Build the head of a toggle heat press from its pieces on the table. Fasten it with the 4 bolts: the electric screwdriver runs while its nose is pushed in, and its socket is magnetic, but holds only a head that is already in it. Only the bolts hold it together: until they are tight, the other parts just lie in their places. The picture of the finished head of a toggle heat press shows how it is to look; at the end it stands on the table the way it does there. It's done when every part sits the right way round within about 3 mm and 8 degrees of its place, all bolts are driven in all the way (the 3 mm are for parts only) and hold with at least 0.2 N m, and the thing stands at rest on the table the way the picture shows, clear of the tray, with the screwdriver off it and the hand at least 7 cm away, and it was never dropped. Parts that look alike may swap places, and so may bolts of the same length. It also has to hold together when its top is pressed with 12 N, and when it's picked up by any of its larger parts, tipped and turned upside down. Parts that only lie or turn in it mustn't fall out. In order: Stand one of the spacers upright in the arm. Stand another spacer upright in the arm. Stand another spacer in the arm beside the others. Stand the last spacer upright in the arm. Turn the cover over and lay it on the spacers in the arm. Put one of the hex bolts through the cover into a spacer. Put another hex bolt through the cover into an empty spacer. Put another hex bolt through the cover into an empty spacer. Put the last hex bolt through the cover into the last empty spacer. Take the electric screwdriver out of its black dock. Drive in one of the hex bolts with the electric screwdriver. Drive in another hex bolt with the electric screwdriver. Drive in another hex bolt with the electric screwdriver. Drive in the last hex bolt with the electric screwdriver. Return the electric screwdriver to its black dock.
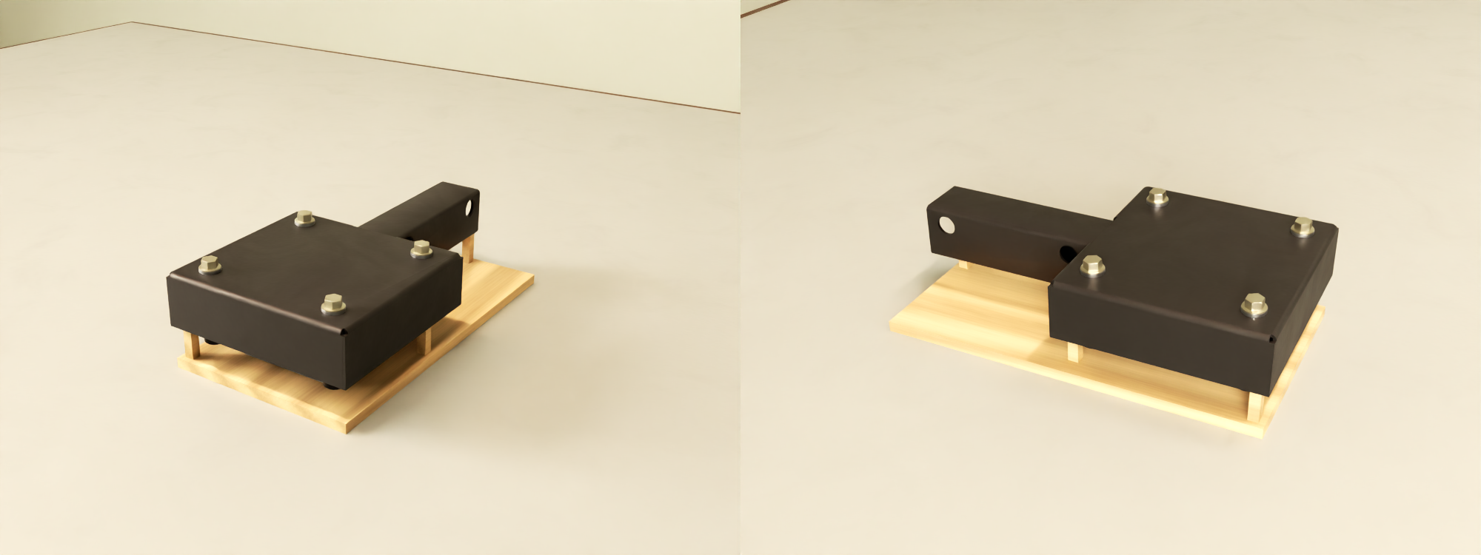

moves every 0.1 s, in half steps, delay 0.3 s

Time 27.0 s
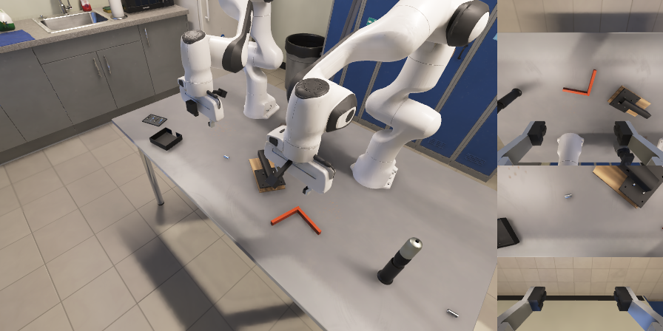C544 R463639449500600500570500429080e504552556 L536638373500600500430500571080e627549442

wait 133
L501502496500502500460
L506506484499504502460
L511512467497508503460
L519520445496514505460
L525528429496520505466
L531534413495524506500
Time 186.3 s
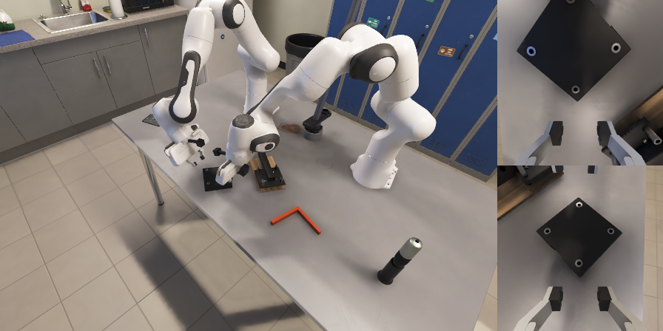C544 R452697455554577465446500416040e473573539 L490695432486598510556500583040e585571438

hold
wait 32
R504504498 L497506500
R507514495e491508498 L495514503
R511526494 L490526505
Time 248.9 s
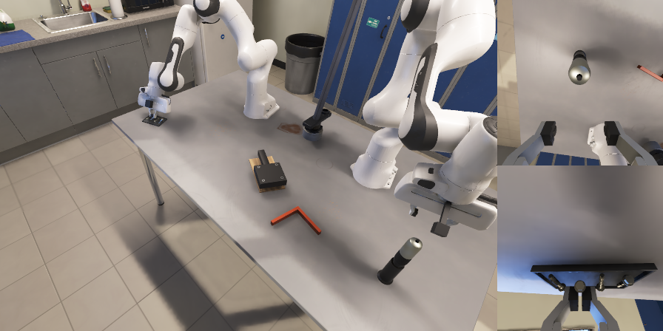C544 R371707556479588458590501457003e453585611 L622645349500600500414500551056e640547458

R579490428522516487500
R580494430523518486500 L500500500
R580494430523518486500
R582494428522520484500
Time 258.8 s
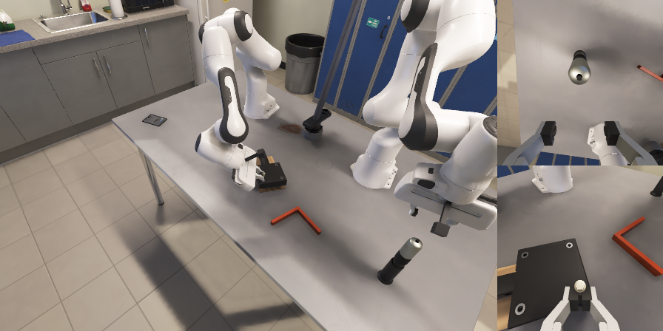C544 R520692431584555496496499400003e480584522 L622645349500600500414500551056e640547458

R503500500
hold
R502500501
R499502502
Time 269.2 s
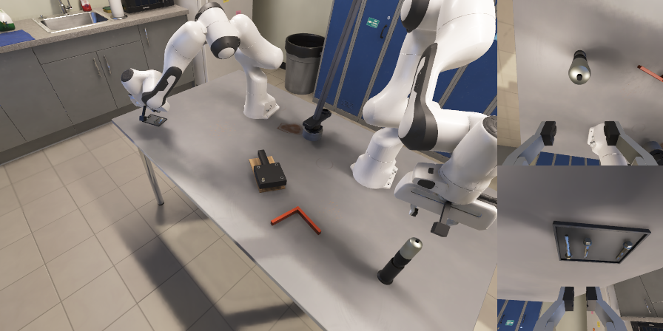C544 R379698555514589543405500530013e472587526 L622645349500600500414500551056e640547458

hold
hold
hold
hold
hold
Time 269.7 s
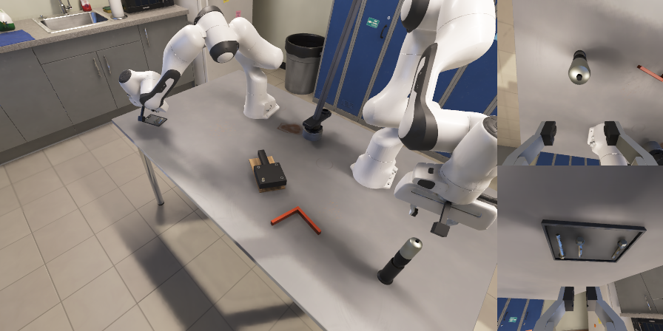C544 R378698556514588545405500531013e471588525 L622645349500600500414500551056e640547458

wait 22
R501502498e502506494
R500512494
R498524490e499528483
R496536489e497542476
R496540486e498548475
R497536492
R498526496e499528486
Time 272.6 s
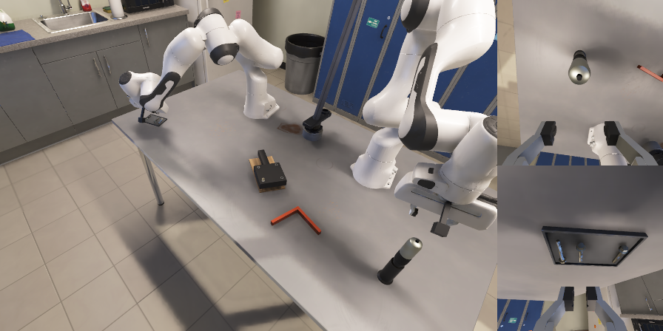C544 R377700555514588545405500531013e471591523 L622645349500600500414500551056e640547458

R498514499
hold
R497500500
hold
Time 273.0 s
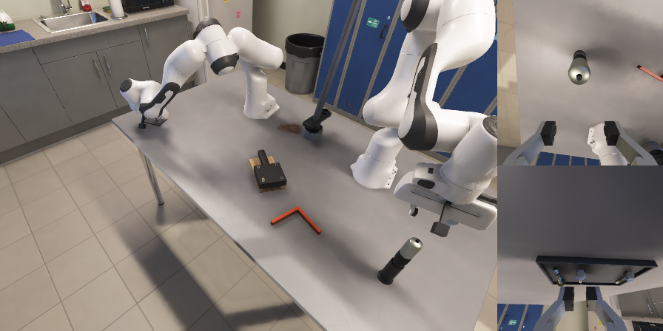C544 R377708553514588545405500531013e470599519 L622645349500600500414500551056e640547458

hold
hold
hold
hold
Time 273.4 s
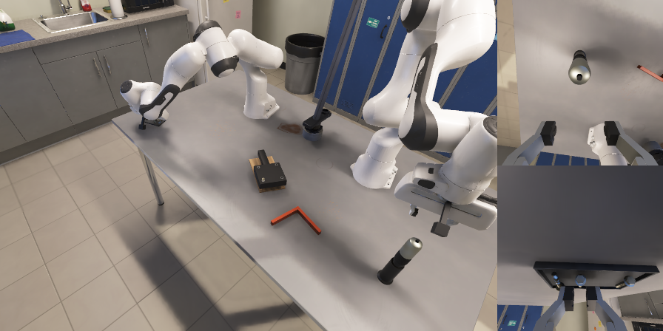C544 R377709553514588545405500531013e470600518 L622645349500600500414500551056e640547458

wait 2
R499502502
R499504502
R499506502
hold
R500504500
R500506500
hold
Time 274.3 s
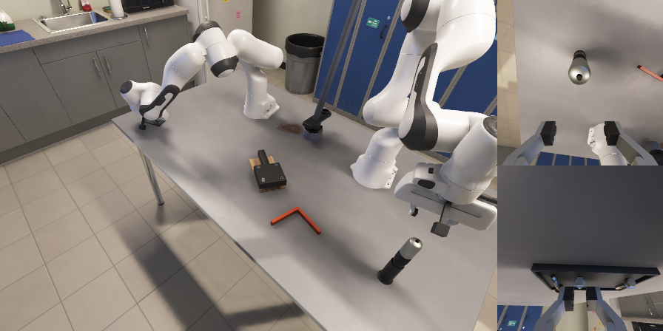C544 R376709553514588545405500531013e470601518 L622645349500600500414500551056e640547458

R500504500
hold
R500500500500500500486
hold
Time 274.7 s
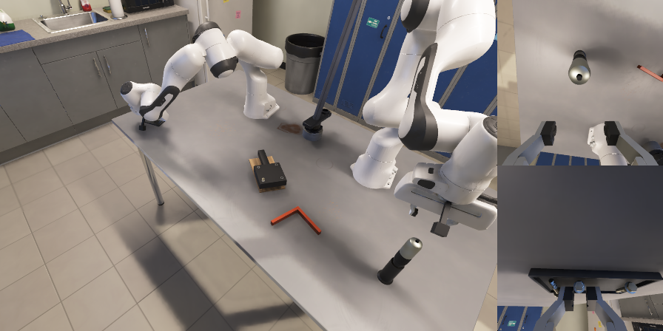C544 R376710553514588545405500531013e470601518 L622645349500600500414500551056e640547458

R500500500
hold
hold
hold
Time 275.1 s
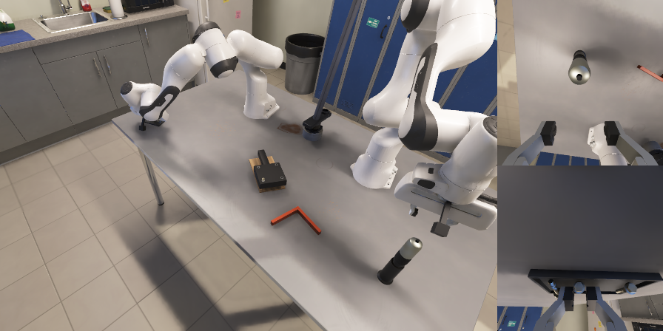C544 R376710553514588545405500531008e470602518 L622645349500600500414500551056e640547458

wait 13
R500492500
R502478501
R505462497499498502500
R515454489496496502500
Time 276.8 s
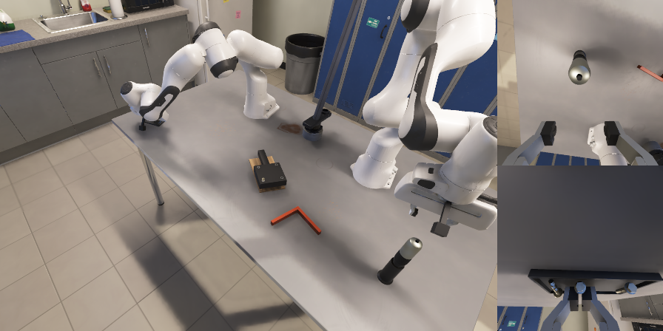C544 R376710553514588545405500531003e470602518 L622645349500600500414500551056e640547458

R536460468490490502500
R562476448485482502500
R578488435482478503500
R584492435480478504500
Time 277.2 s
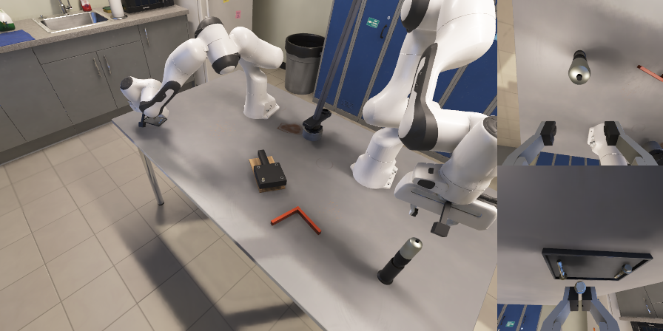C544 R378704552513589544404499529003e473596519 L622645349500600500414500551056e640547458

R582494437479478503500
R584494435477476501500
R585494434479478500500
R586492432477478499500
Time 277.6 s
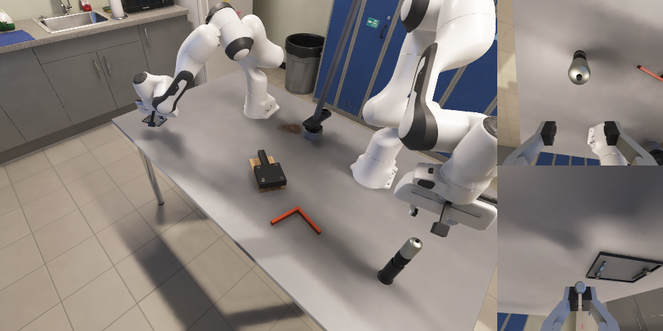C544 R393700540504594533401500515003e486582520 L622645349500600500414500551056e640547458

R585494434479476497500
R585494436477476496500
R586494435477476496500
R584490435476474495500e516464546
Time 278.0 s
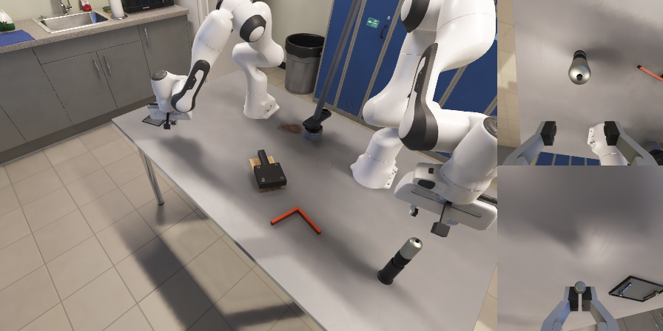C544 R411698526499598517400499498003e496569528 L622645349500600500414500551056e640547458

R582490434474474493500
R582492434475474492500
R582494437475474492500
R582494437475472489500
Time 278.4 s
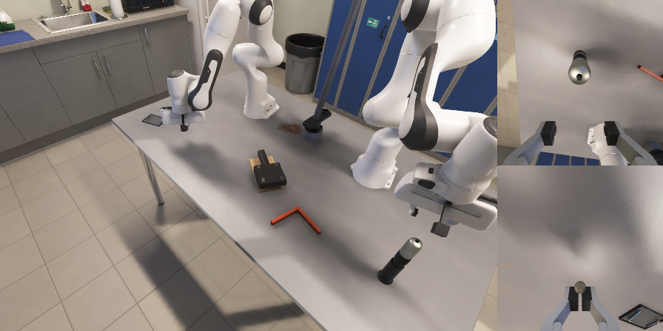C544 R429697512499600500402500479003e501561538 L622645349500600500414500551056e640547458

R581492441477472487500
R583492442478472486500
R584494443478474486500
R587494443476474485500
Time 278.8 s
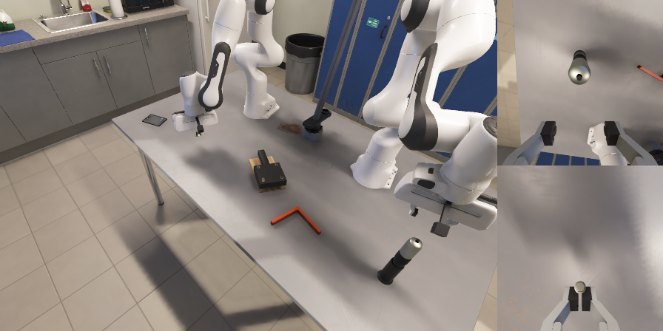C544 R446695498507598482408499460003e502556545 L622645349500600500414500551056e640547458

R589492445478472483500
R589490445479472482500
R589492447480472480500
R592492450482472479500
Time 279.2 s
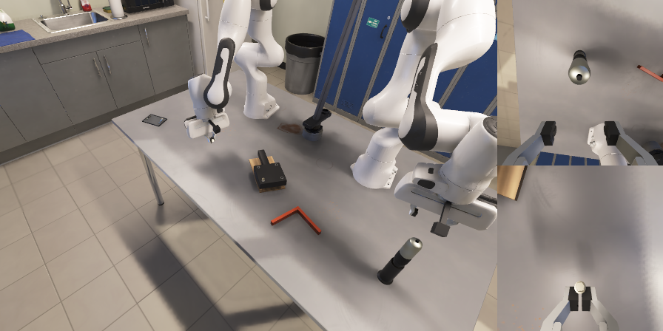C544 R465694486520593469418499443003e504555547 L622645349500600500414500551056e640547458

R593494454482472479500
R595492456484472478500
R598494458484474478500e517510478
R601492461486474477500
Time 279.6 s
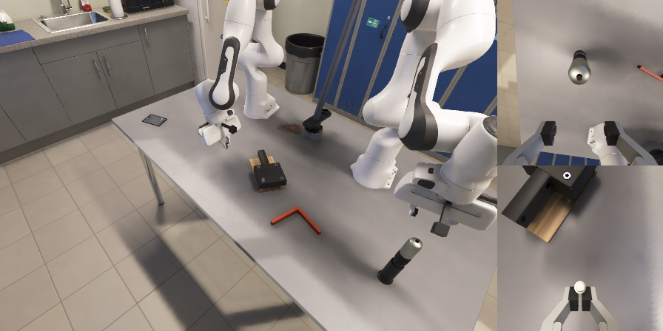C544 R484692475539584463432499427003e506555546 L622645349500600500414500551056e640547458

R601494464487472475500
R600494462487472475500
R594494463489474477500
R586494466490478478500
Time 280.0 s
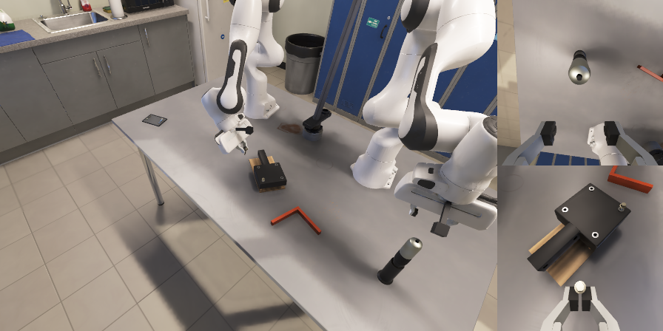C544 R505690466558573464448499415003e509557542 L622645349500600500414500551056e640547458

R565496475495482482500
R543496482498488487500
R521496489498494493500
hold
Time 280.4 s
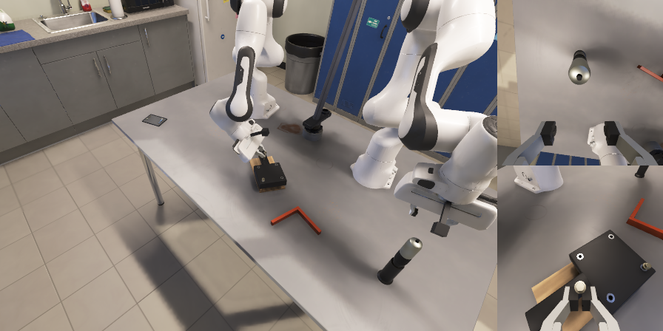C544 R525689459575559471465499406003e511561536 L622645349500600500414500551056e640547458

hold
R500500500
hold
hold
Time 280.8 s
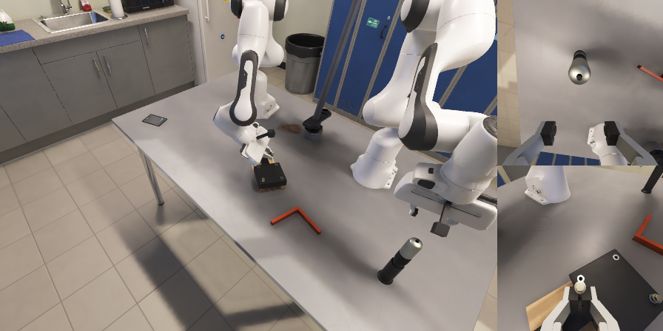C544 R531688456580554475470499405003e512563533 L622645349500600500414500551056e640547458

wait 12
R503500500
R511504496
R519506493
R524510491
R519512493
R511510496
hold
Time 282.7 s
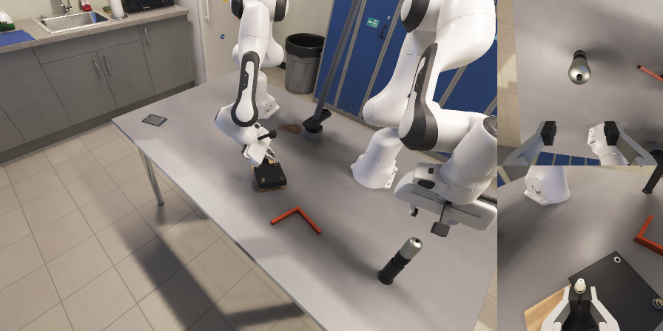C544 R533689456580554475470500405003e512563532 L622645349500600500414500551056e640547458

R498502499
hold
R500502500
hold
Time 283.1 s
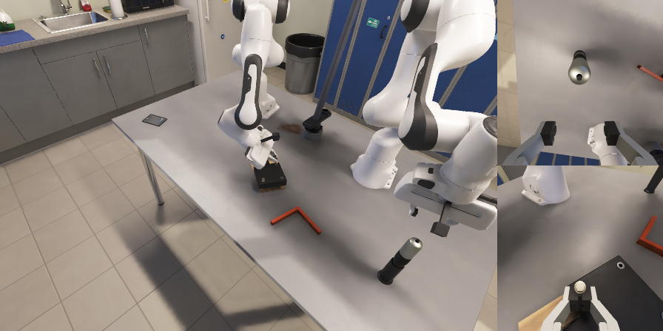C544 R536691455580554475470500405003e513564531 L622645349500600500414500551056e640547458

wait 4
R500502500
hold
R500502500
R498502499
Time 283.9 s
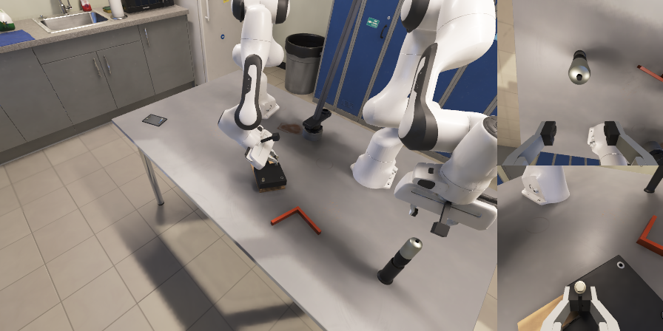C544 R535691455580554475470500405003e513564531 L622645349500600500414500551056e640547458

R498504499
R500504500
hold
R499502502
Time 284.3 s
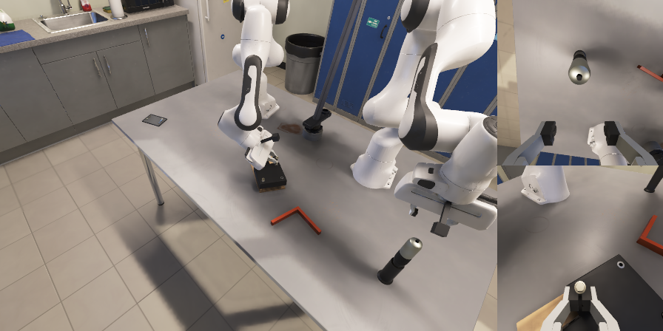C544 R535691454580554475470500405003e513565530 L622645349500600500414500551056e640547458

R499504502
hold
R500504500
hold
R500504500
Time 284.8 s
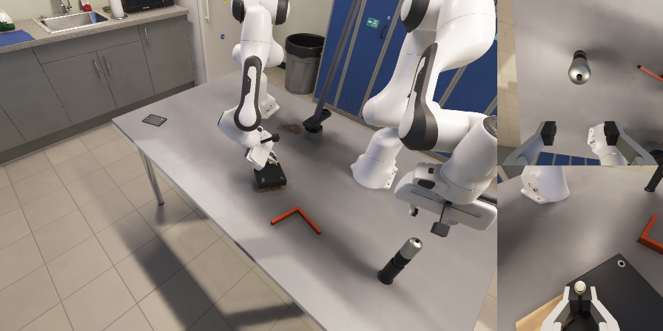C544 R535692455580554475470499405003e513565530 L622645349500600500414500551056e640547458

hold
R500504500
R500504500
R500504500
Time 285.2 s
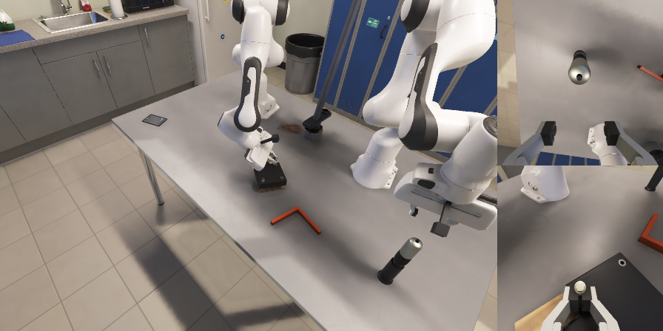C544 R535693455580554475470500405003e513566529 L622645349500600500414500551056e640547458

R500504500
R502506501
R502506501
hold
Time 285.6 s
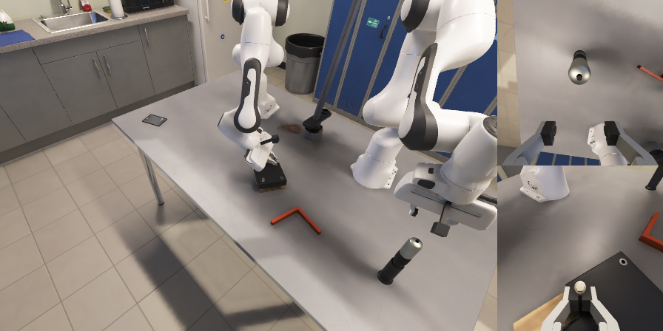C544 R535694455580554475470500405003e513566529 L622645349500600500414500551056e640547458

hold
hold
hold
hold
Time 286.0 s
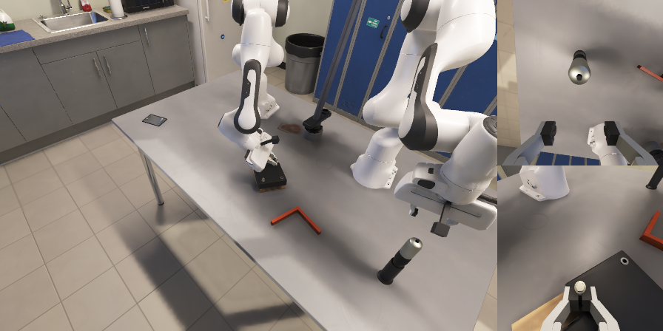C544 R535695455580554475470500405003e513567528 L622645349500600500414500551056e640547458

R500500500500500500514
R500500500500500500513
hold
hold
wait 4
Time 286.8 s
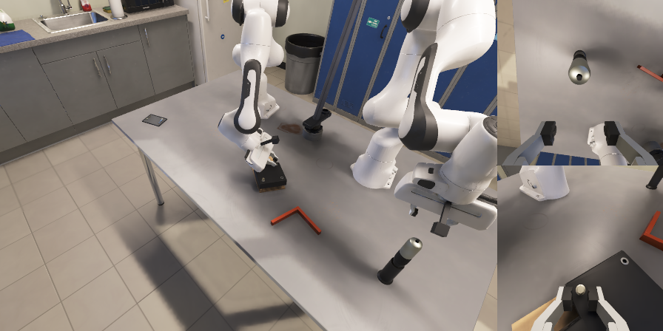C544 R535695455580554475470500405016e513567528 L622645349500600500414500551056e640547458

hold
hold
hold
hold
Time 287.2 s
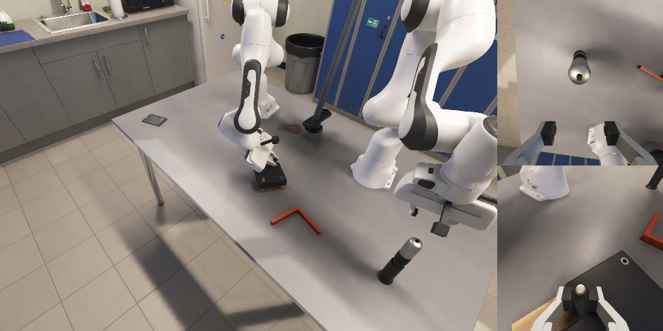C544 R535695455580554475470500405016e513567528 L622645349500600500414500551056e640547458

hold
hold
hold
hold
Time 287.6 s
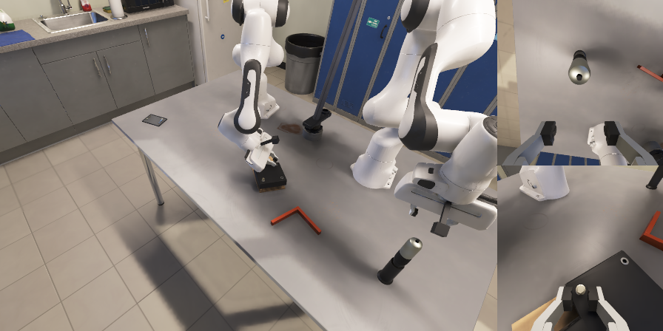C544 R535695455580554475470500405016e513567528 L622645349500600500414500551056e640547458

hold
hold
hold
hold
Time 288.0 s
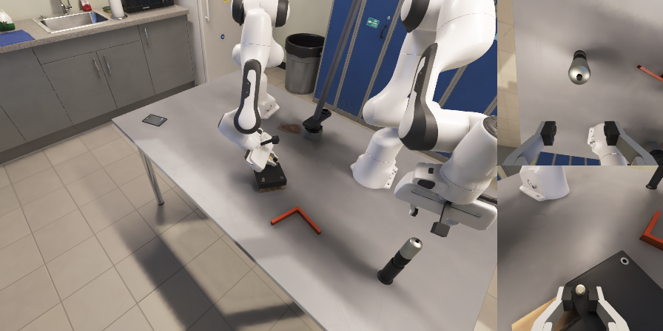C544 R535695455580554475470500405016e513567528 L622645349500600500414500551056e640547458

hold
hold
hold
hold
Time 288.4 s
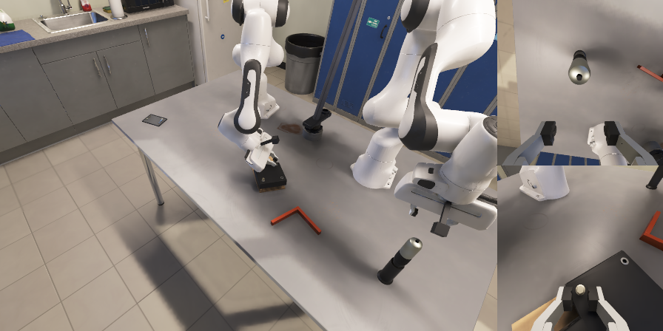C544 R535695455580554475470500405016e513567528 L622645349500600500414500551056e640547458

hold
hold
hold
hold
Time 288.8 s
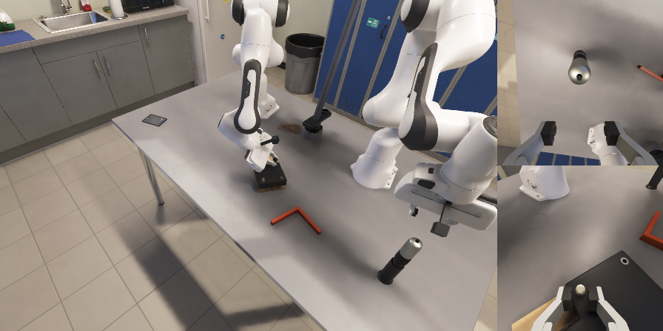C544 R535695455580554475470500405016e513567528 L622645349500600500414500551056e640547458

hold
hold
hold
hold
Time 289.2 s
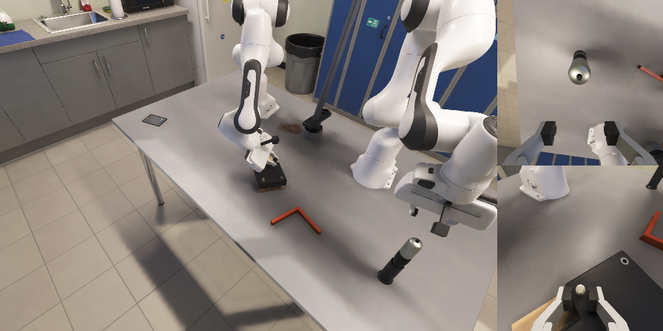C544 R535695455580554475470500405016e513567528 L622645349500600500414500551056e640547458

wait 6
R500496500
R494484500
R490468502500500500494
R487450502
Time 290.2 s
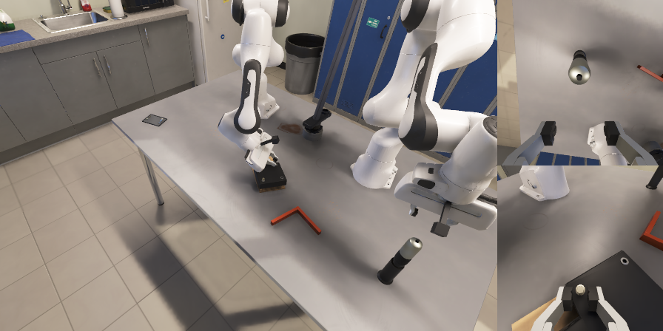C544 R535695455580554475470500405016e513567528 L622645349500600500414500551056e640547458

R476448509502504504500
R443470519504512511500
R413498533508522518500
R399510539510526522500
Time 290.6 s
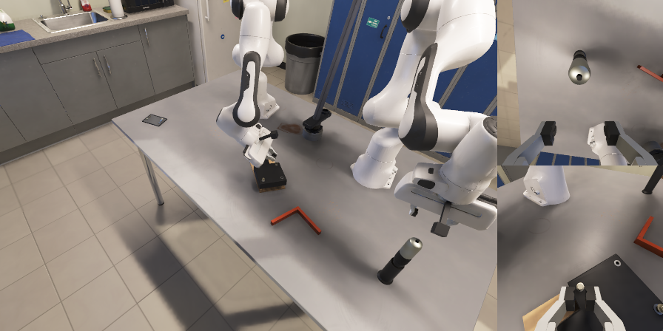C544 R533687455580554474470499405010e512563533 L622645349500600500414500551056e640547458

R399508539510526522500
R396510539513526522500
R396510539514526523500
R399510542516526522500
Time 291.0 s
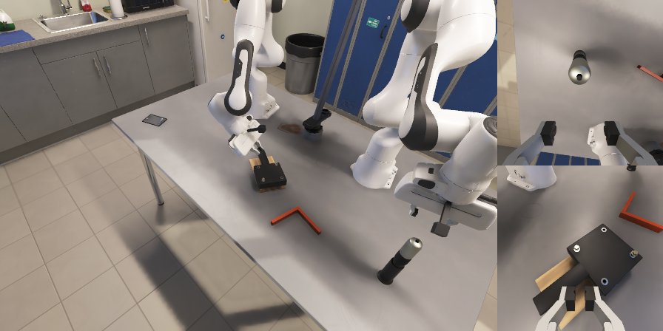C544 R515686462567566466455499411010e510557541 L622645349500600500414500551056e640547458

R402510545517526520500
R401512543517528520500
R399514545517528520500
R400510550520528520500
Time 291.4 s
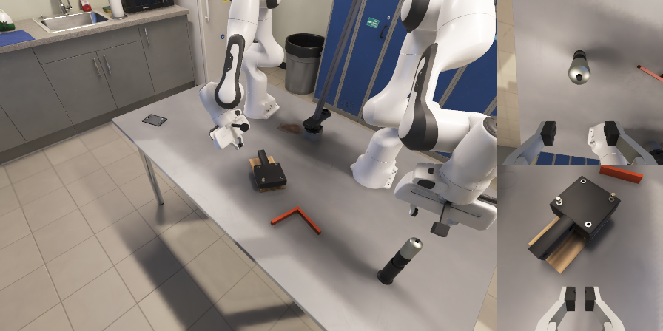C544 R494688471549578462439500421010e507555547 L622645349500600500414500551056e640547458

R400506559521528518500e495498509
R403506562521528518500
R406508561522528517500
R411508563524528515500
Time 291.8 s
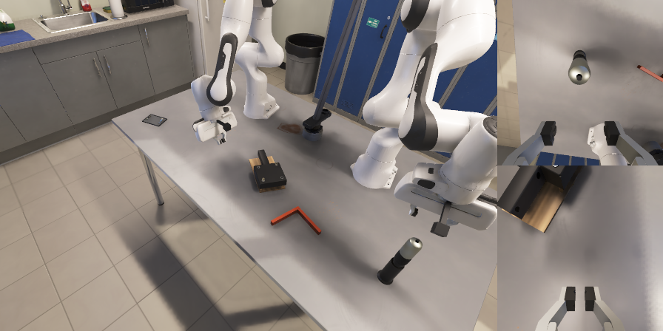C544 R472690481530589465424500435010e504554550 L622645349500600500414500551056e640547458

R412508564524528515500
R414510565525528514500
R412510567525528511500
R409508567525528511500
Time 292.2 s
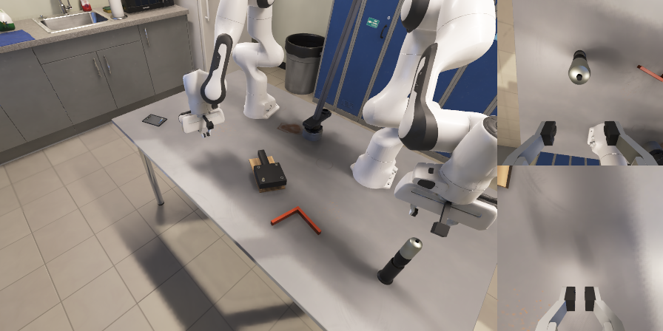C544 R453691495514596475412500452010e502554551 L622645349500600500414500551056e640547458

R408506568525528508500
R412508567523526507500e492522458
R412508567523526507500
R415508566524524505500
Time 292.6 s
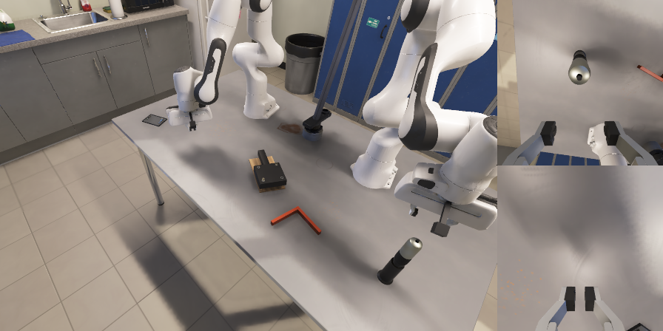C544 R434693509503600491404500471010e499555548 L622645349500600500414500551056e640547458

R414506565523522504500
R412504564521522503500
R411502565521522503500
R412502567521522500500
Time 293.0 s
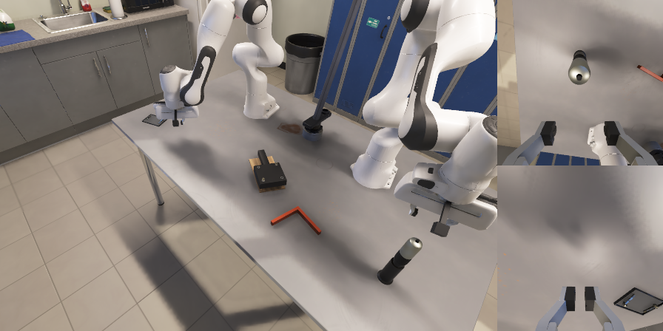C544 R416695523500600508400501490010e497561539 L622645349500600500414500551056e640547458

R414504568521520500500
R414502568520520499500
R414502565520522499500
R414502565520522499500
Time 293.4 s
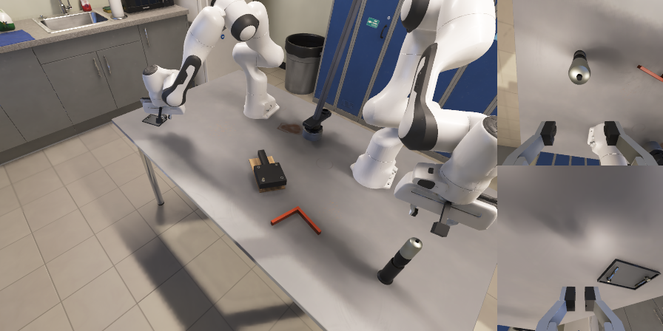C544 R397695537502597524400501506010e489571529 L622645349500600500414500551056e640547458

R418506563518520497500
R423506557515518498500
R435506547515514498500
R454504534511510499500
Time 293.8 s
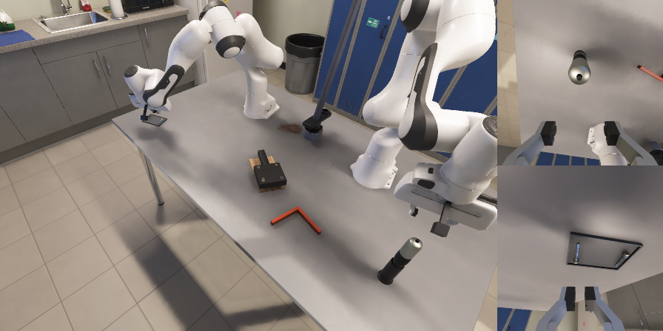C544 R379696551509593537403501522010e477584524 L622645349500600500414500551056e640547458

R473502522506506500500
R486500509
hold
R501500498500500500500
